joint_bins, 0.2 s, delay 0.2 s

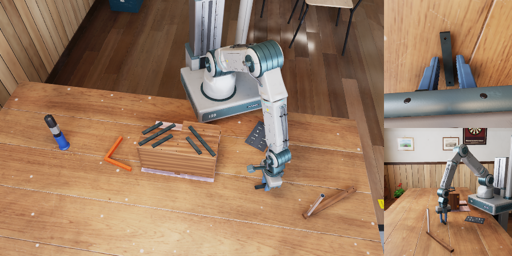R joints -1 44 5 112 -8 25 110, 527 43 775, 0 0 -100, -99 12 0, 25. Torso joints 502. Base. Camera 996 -430 1937, -57 19 -80, 30 95 0

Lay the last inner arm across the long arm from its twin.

128 128 128 128 128 128 128 0 128 128 128 128
